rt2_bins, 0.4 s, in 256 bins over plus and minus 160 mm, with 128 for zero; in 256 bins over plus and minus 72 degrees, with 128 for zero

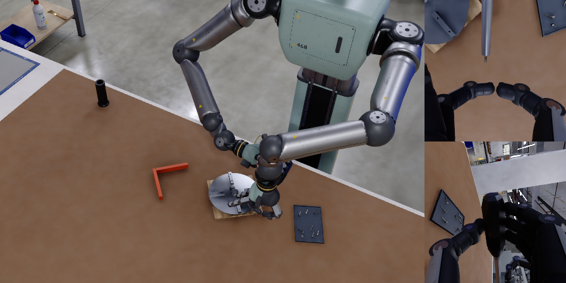R 385 24 146, 8 100 0, 8 0 100, 23, tips 0 -21 145, 23 19 146, 0 19 146, -23 18 147. L 584 40 141, 0 0 -100, 3 100 0, 1, tips 0 11 129, 23 -95 136, 0 -8 130, -23 -100 132. Base. Camera 1499 333 1477, -61 -32 -73, -48 88 2

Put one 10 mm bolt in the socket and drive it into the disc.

0 125 102 159 131 165 127 240 128 128 128 128 128 128 128 128 128 128 128 128 132 180 141 128 128 129 231 128 128 127 128 128 128 128 127 127 128 126 126 128 128 128
